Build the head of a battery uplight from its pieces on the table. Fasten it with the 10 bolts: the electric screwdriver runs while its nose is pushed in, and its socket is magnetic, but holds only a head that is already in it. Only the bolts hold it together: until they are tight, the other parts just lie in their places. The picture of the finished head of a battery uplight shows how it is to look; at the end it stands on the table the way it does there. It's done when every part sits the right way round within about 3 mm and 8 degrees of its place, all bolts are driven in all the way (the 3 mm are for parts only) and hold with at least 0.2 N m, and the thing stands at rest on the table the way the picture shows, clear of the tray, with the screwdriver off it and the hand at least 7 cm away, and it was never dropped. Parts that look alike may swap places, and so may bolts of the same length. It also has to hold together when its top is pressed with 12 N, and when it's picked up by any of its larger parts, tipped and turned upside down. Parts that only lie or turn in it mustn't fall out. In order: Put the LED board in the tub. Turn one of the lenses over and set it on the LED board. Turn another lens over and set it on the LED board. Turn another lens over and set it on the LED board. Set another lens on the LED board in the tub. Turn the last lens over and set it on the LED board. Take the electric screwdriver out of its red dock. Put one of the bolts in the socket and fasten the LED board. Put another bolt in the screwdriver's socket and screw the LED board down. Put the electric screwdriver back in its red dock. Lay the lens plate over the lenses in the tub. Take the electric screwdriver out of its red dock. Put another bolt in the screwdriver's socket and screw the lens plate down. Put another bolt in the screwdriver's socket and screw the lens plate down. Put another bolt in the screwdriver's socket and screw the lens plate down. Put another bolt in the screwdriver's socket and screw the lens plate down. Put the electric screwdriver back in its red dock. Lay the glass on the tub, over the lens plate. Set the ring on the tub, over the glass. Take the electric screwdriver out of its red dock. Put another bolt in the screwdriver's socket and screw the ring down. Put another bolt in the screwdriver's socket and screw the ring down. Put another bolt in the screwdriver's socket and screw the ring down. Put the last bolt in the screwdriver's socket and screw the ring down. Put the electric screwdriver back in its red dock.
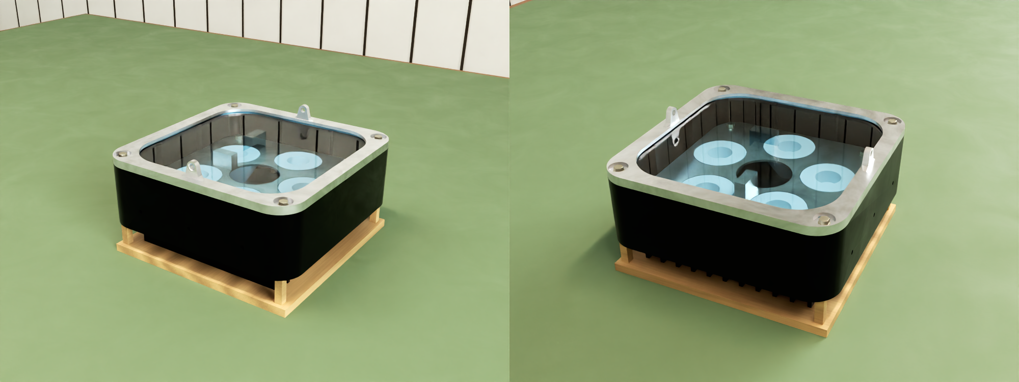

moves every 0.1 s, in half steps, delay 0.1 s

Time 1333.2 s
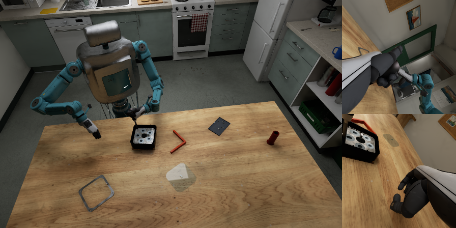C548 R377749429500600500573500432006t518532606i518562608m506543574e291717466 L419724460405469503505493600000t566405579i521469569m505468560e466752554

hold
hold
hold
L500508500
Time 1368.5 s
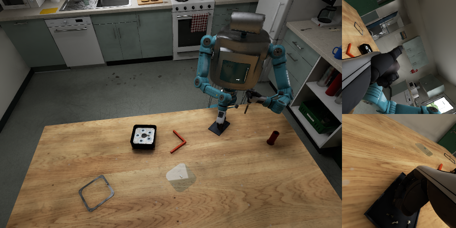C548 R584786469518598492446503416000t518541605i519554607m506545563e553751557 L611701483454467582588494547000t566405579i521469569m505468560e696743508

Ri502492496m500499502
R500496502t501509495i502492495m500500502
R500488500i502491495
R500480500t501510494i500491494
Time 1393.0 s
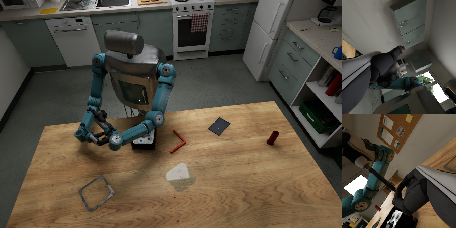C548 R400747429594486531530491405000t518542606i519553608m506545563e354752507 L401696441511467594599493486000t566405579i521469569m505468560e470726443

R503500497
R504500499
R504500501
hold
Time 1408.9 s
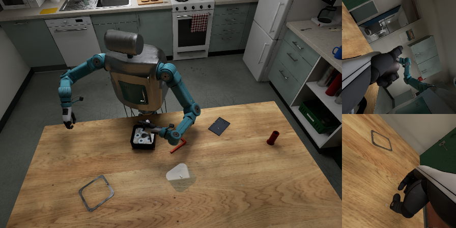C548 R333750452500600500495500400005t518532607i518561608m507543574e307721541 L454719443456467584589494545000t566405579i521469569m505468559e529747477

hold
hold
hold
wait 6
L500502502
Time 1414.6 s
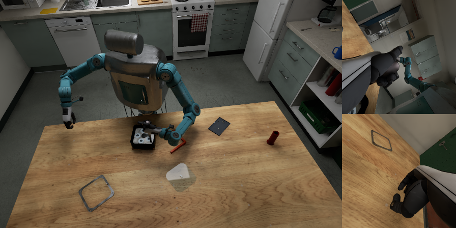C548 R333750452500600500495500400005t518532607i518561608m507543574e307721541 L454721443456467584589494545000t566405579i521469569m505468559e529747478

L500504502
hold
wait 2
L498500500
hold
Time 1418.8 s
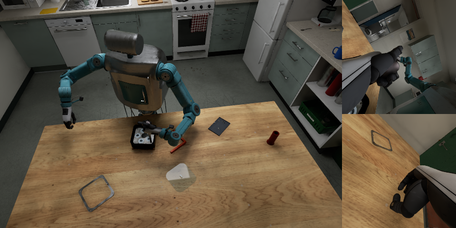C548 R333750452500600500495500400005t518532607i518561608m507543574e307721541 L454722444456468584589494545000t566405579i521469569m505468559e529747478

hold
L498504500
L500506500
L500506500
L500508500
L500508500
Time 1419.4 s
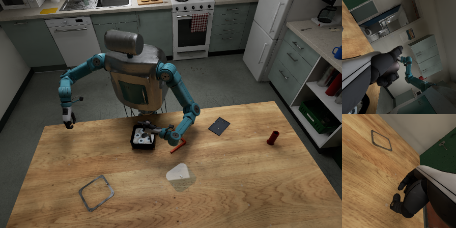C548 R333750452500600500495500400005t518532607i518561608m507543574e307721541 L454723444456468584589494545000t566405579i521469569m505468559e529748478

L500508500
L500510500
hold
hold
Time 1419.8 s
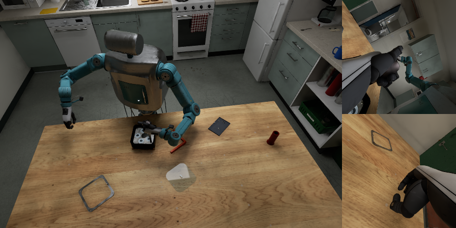C548 R333750452500600500495500400005t518532607i518561608m507543574e307721541 L454723444456469584589494545000t566405579i521469569m505468559e528748478

hold
hold
hold
L500508498
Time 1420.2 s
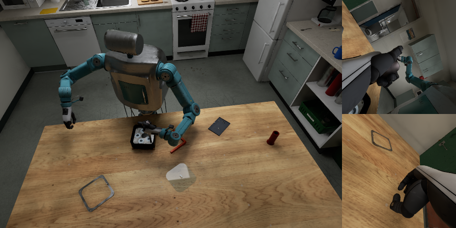C548 R333750452500600500495500400005t518532607i518561608m507543574e307721541 L454723444456469584589494545000t566405579i521469569m505468559e528748478

hold
hold
hold
hold
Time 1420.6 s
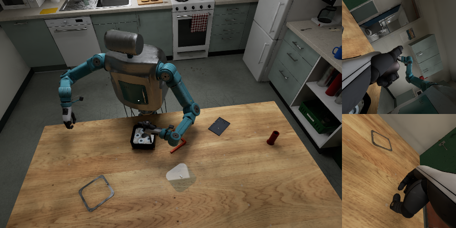C548 R333750452500600500495500400005t518532607i518561608m507543574e307721541 L454724444456469584589494545000t566405579i521469569m505468560e528748478

hold
L500506500
hold
hold
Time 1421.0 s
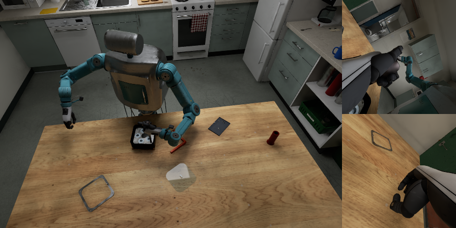C548 R333750452500600500495500400005t518532607i518561608m507543574e307721541 L454724444456469584589494545000t566405579i521469569m505468560e528748478

hold
hold
hold
hold
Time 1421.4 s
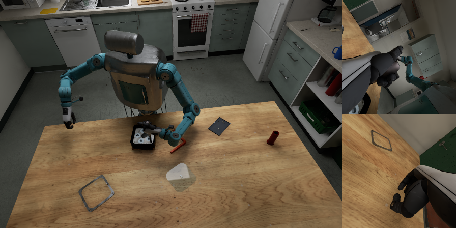C548 R333750452500600500495500400005t518532607i518561608m507543574e307721541 L454724444456469584589494545000t566405579i521469569m505468559e528748478

hold
hold
hold
hold
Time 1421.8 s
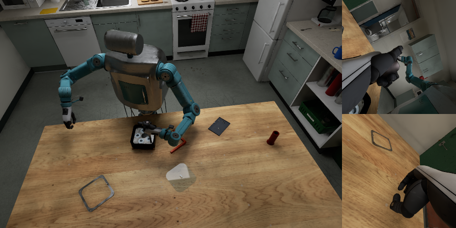C548 R333750452500600500495500400005t518532607i518561608m507543574e307721541 L454724444456469584589494545000t566405579i521469569m505468559e528748478

hold
L500506498
hold
L498506500
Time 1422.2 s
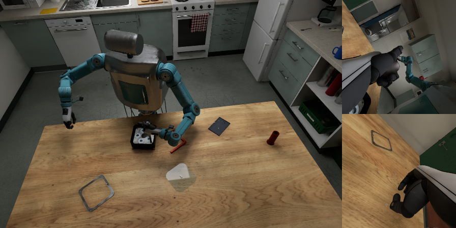C548 R333750452500600500495500400005t518532607i518561608m507543574e307721541 L454724444456469584589494545000t566405579i521469569m505468560e528748478

hold
hold
L500506500
hold
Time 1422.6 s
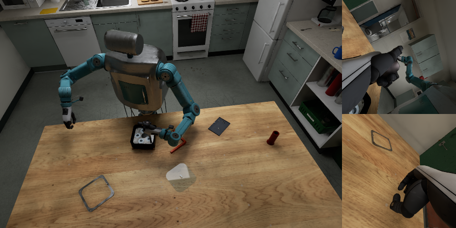C548 R333750452500600500495500400005t518532607i518561608m507543574e307721541 L453724444456469584589494545000t566405579i521469569m505468559e528748478

hold
L500506500
hold
hold
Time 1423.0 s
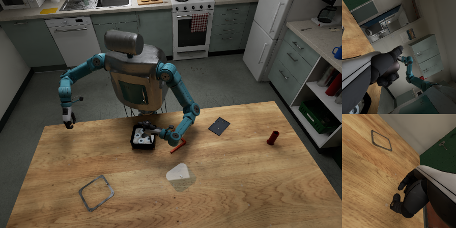C548 R333750452500600500495500400005t518532607i518561608m507543574e307721541 L453724444455469584589494545000t567405579i521469570m505468560e528748479

L500506500
L500508500
hold
hold
hold
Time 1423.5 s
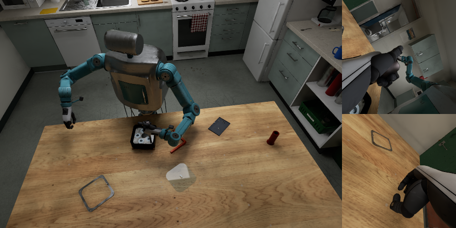C548 R333750452500600500495500400005t518532607i518561608m507543574e307721541 L453724444456469584589494545000t567405579i521469570m505468560e528748479

L498508500
hold
hold
Lm500498497
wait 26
L500506498
L500504498
L503500497
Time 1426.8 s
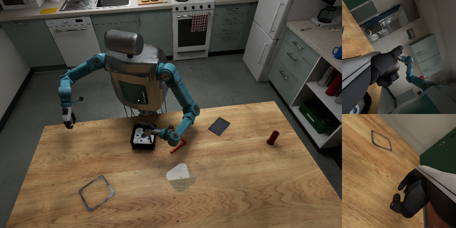C548 R333750453500600500495500400005t518532607i518561608m507543574e307721541 L453725444456469584589494545000t567405579i521469569m505468559e528748478

L503496497
L503492497
L501488496
L501474496
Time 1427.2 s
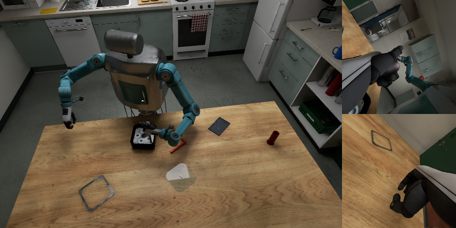C548 R333750452500600500495500400005t518532607i518561608m507543574e307721541 L454723444456469584589494545000t566405579i521469569m505468559e528748478

L502456500
L501452502e513486489
L500456502
L498468500
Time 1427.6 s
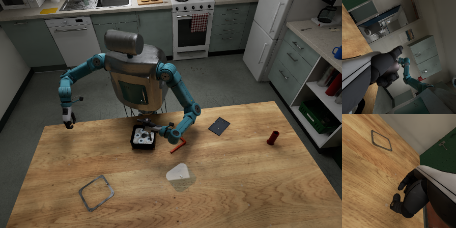C548 R333750452500600500495500400005t518532607i518561608m507543574e307721541 L454716443456467584589494545000t566405579i521469569m505468559e530746477

L500484500
hold
hold
hold
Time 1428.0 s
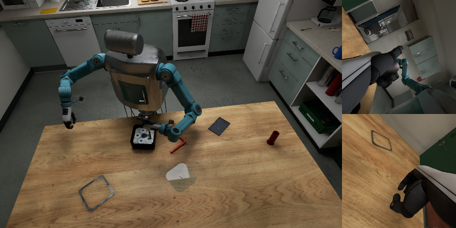C548 R333750452500600500495500400005t518532607i518561608m507543574e307721541 L454711443456467584589494545000t566405579i521469569m505468559e531745475

hold
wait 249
B500501501
B499506503
B497513506
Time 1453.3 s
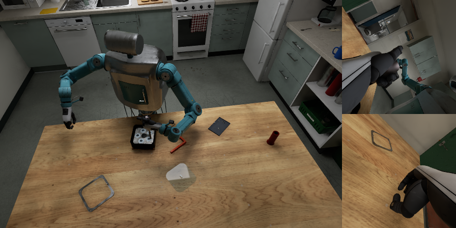C548 R333750452500600500495500400005t518532607i518561608m507543574e307721541 L454712443456467583589494545000t566405579i521469569m505468559e531745476

B495521510
B493528513
B492535517
B491542520
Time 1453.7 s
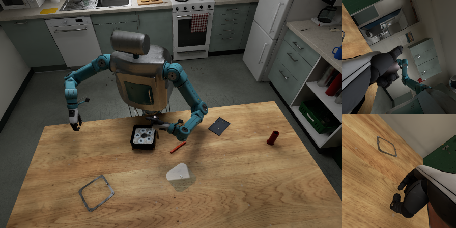C548 R347750448500600500499500400005t518532607i518561608m507543574e316721536 L468712443453467582588494548000t566405579i521469569m505468559e542745478

B489548523
B487552525
B486556527
B485560529
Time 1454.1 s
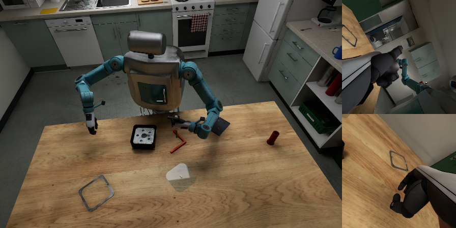C548 R377750440500600500506500400005t518532607i518561608m507543574e339721526 L499712444447467578584494554000t566405579i521469569m505468559e567745483

B485563530
B484565531
B484567532
B484567533
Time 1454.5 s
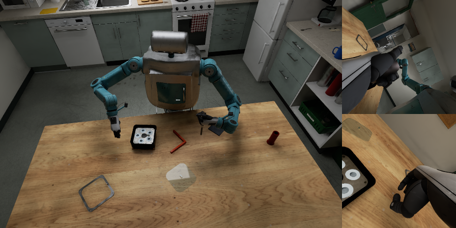C548 R417750432500600500516500401005t518532607i518561608m507543574e370721515 L537712449440467573578494562000t566405579i521469569m505468559e601745494

B484566532
B484565531
L498498501 B484563530
B485559529
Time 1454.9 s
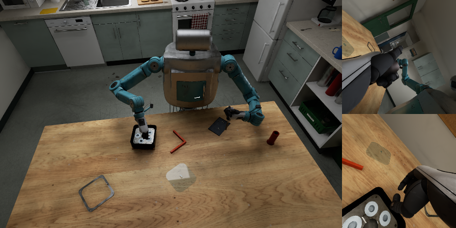C548 R459750429500600500526500403005t518532607i518561608m507543574e404721507 L577712457433467566572494570000t566405579i521469569m505468559e636745509

B487555527
B488551525
B489546522
B491540519
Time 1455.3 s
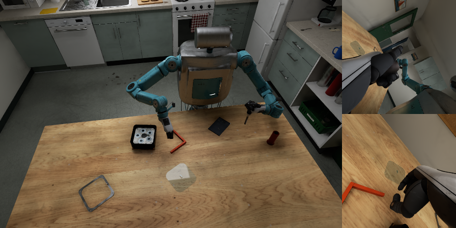C548 R494750430500600500533500406005t518532607i518561608m507543574e433721502 L609712467427467560566494575000t566405579i521469569m505468559e665745525

B492533516
B494526513
B496520509
R498500500 B497512506
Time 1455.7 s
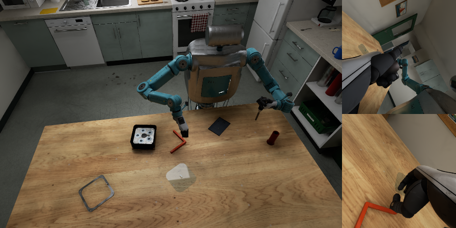C548 R513750431500600500538500407005t518532607i518561608m507543574e451721501 L627712474425467557562494578000t566405579i521469569m505468559e681745535

B499505503
hold
hold
hold
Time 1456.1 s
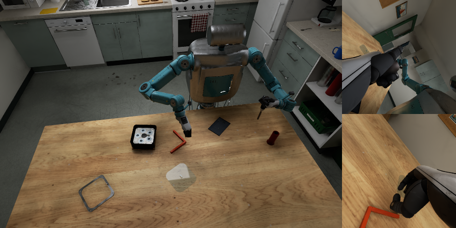C548 R516750431500600500539500408005t518532607i518561608m507543574e455721500 L629712475424467556561494579000t566405579i521469569m505468559e685745537

hold
hold
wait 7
L500498500
L501492496500498500500
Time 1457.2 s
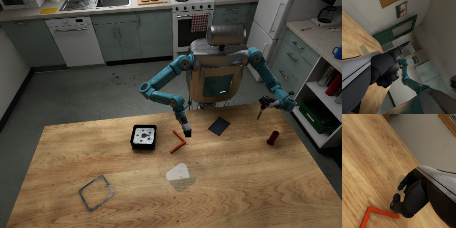C548 R516750431500600500539500408005t518532607i518561608m507543574e455721500 L629712475424467557561494579000t566405579i521469569m505468559e685745537

L505484489500494500500
L516480471498486500500
L525478451498476500500
L533484434500468500500
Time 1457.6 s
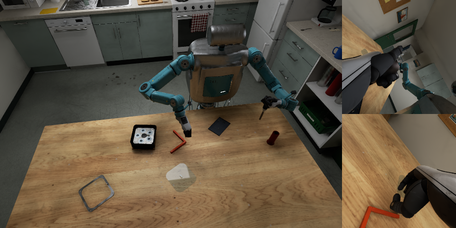C548 R516750431500600500539500408005t518532607i518561608m507543574e455721500 L631708470420467551555494583000t566405579i521469569m505468559e685744536

L537490427500462500500
L540492424498460500500
L541492422498460500500
L538490423500462500500
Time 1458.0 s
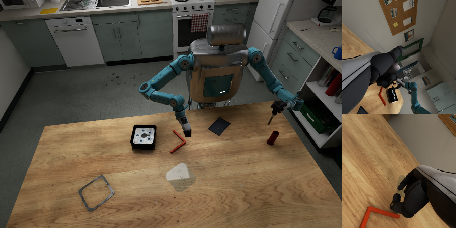C548 R516750431500600500539500408005t518532607i518561608m507543574e455721500 L639706453410467527531495595000t566405579i521469569m505468559e685744533

L532492430500464500500
L524494446500472500500
L515496467500482500500
L506496483500490500500
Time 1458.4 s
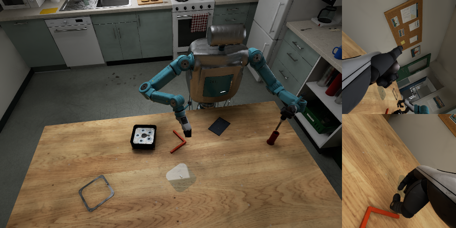C548 R516750431500600500539500408005t518532607i518561608m507543574e455721500 L645705439406466506509495599000t566405579i521469569m505468559e684743529

hold
hold
L500500502
hold
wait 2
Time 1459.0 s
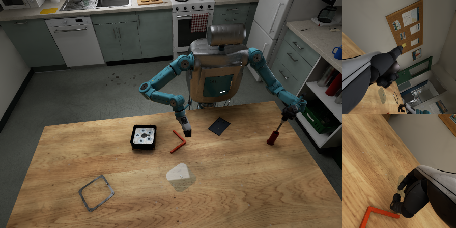C548 R516750431500600500539500408005t518532607i518561608m507543574e455721500 L646705438406466504506495600000t566405579i521469569m505468559e684744529

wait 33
L500508500500500498500
L500518498501500496500
L501534496501500496500e499502504
L501548496503500497500
L500558500
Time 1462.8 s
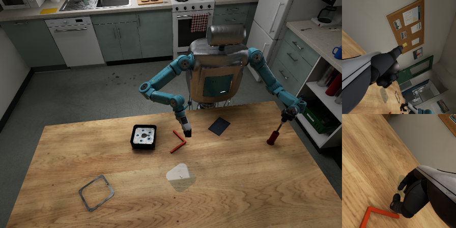C548 R516750431500600500539500408005t518532607i518561608m507543574e455721500 L646709437405468504506494600000t566405579i521469569m505468559e683744529

L500562502
L500562502
L500560502
L500552500
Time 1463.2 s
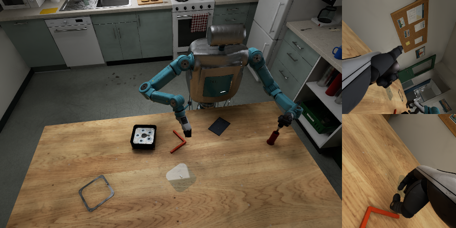C548 R516750431500600500539500408005t518532607i518561608m507543574e455721500 L646722437405468503506493600000t566405579i521469569m505468559e679748530

L500542500
L498530500
L498524500
L498518500
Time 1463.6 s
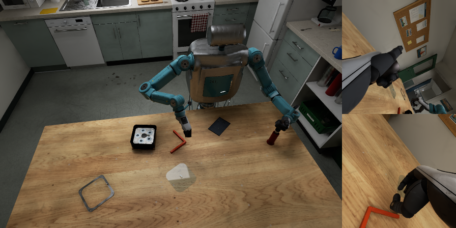C548 R516750431500600500539500408005t518532607i518561608m507543574e455721500 L646732437405468503506493600000t566405579i521469569m505468559e676750530

L500510500
L500504500
hold
hold
